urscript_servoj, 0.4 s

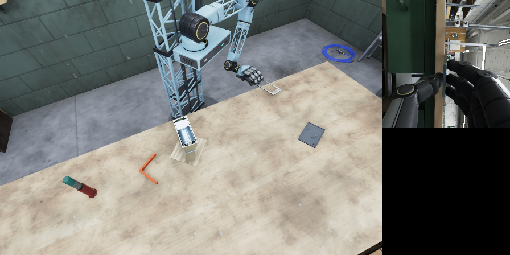R joints -82 86 -6 124 -86 85 -151, 423 230 1, 97 -25 7, -7 1 100, 0, tips 0 -14 175, 30 8 178, 0 8 178, -30 8 178. Torso joints 527. Base. Camera 770 -830 970, -42 39 -82, 78 62 -10
servoj([-1.4236, 1.4971, -0.1128, 2.1637, -1.5074, 1.4875, -2.6299])
rq_move(255)
set_thumb([0.000, -0.014, 0.175])
set_index([0.030, 0.008, 0.178])
set_middle([0.000, 0.008, 0.178])
set_ring([-0.030, 0.008, 0.178])
set_torso([0.527])
set_base([0.000, 0.000, 0.0000])

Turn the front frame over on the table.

servoj([-1.4234, 1.4963, -0.1122, 2.1641, -1.5078, 1.4865, -2.6285])
rq_move(250)
set_thumb([0.000, -0.017, 0.175])
set_index([0.030, 0.012, 0.178])
set_middle([0.000, 0.012, 0.178])
set_ring([-0.030, 0.012, 0.178])
set_base([0.000, 0.000, -0.0002])
